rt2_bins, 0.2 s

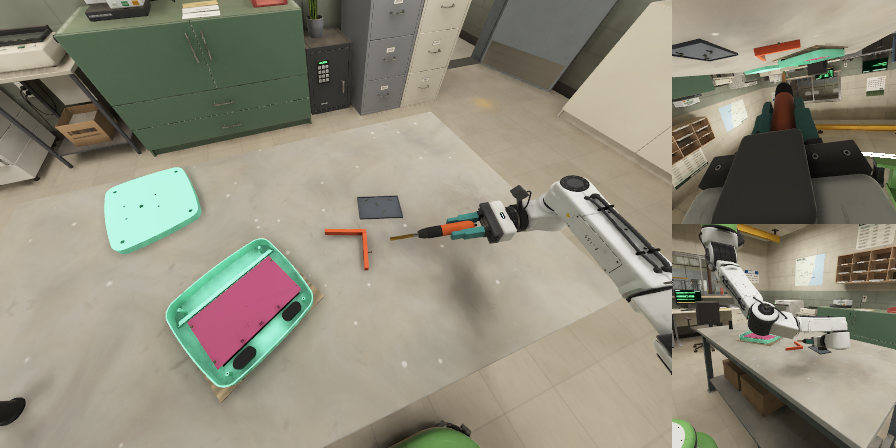R 710 -231 891, 30 91 -29, -95 31 -1, 30. Base. Head -20 56. Camera 509 171 1396, 52 -19 -83, -34 -94 0

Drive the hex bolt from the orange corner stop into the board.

0 127 127 106 128 128 127 254 128 128 128 128 128
